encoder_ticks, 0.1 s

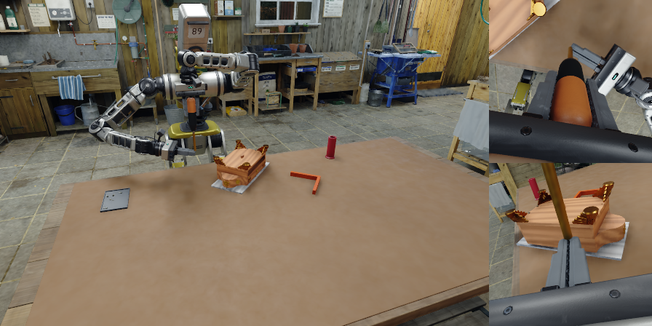R joints 22 54 -43 113 -52 33 -77, 408 -72 881, 26 95 -16, 97 -26 0, 1. L joints 115 1 -89 74 -66 98 75, 412 -61 1058, 0 0 -100, 0 -100 0, 33. Torso joints 340. Base. Camera 1610 -195 1407, -86 25 -44, 29 96 0
2303,2667,1555,3334,1454,2419,1176,1,3357,2062,1031,2892,1297,3158,2898,33,340,0,0,2048

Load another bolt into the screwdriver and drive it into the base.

2299,2665,1560,3334,1460,2422,1170,0,3356,2064,1030,2896,1297,3157,2899,0,340,0,0,2048
